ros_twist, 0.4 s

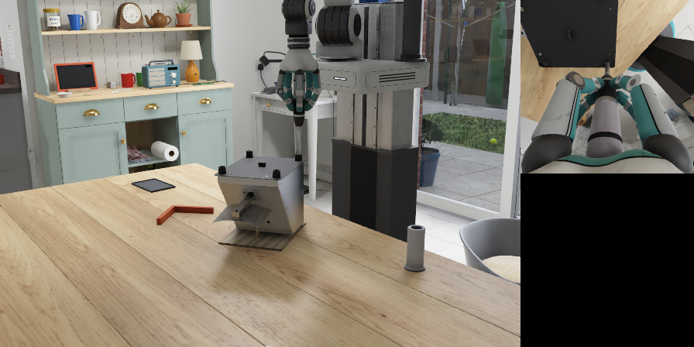R 336 166 340, 1 2 -100, -95 31 0, 25, tips 0 -21 146, 19 -7 147, 12 16 146, -12 16 146, -20 -7 147. Base. Camera 1339 1481 571, -54 -81 -24, -83 56 -2

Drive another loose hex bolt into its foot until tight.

twist: {linear: {x: -0.007, y: -0.002, z: 0.002}, angular: {x: 0.00, y: 0.00, z: 0.00}}
gripper: {position: 0.010}
thumb: {thumb_x: 0.000, thumb_y: 0.000, thumb_z: 0.000}
index: {index_x: 0.000, index_y: 0.000, index_z: 0.000}
middle: {middle_x: 0.000, middle_y: 0.000, middle_z: 0.000}
ring: {ring_x: 0.000, ring_y: 0.000, ring_z: 0.000}
little: {little_x: 0.000, little_y: 0.000, little_z: 0.000}
cmd_vel: {linear: {x: 0.000, y: 0.000}, angular: {z: 0.000}}
